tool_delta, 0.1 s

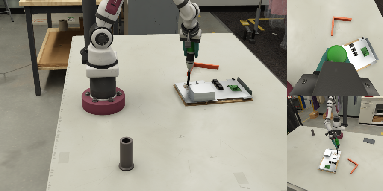R 210 578 1483, 14 87 48, 96 0 -29, 33. Camera 1496, 1 47 89, 100 -2 0

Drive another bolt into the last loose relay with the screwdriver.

R500500499500500500491
